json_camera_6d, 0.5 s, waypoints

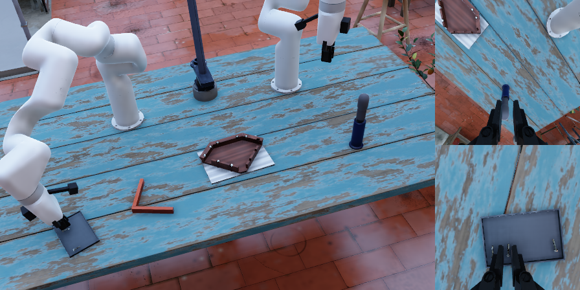R -472 229 1394, 30 62 73, 49 55 -67, 12. L 345 -289 1447, 8 74 66, 43 -63 65, 17. Camera 1113, -7 -74 -67
{"right": {"position": [-0.472, 0.229, 1.394], "rotation": [0.818, -0.558, 0.138, 0.492, 0.555, -0.671], "gripper": 0.012}, "left": {"position": [0.345, -0.289, 1.447], "rotation": [-0.901, -0.232, 0.367, 0.427, -0.626, 0.652], "gripper": 0.017}}

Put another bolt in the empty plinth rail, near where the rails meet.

{"right": {"position": [-0.470, 0.245, 1.406], "rotation": [0.818, -0.558, 0.139, 0.491, 0.552, -0.673], "gripper": 0.012}, "left": {"position": [0.345, -0.289, 1.447], "rotation": [-0.901, -0.233, 0.367, 0.427, -0.626, 0.652], "gripper": 0.017}}
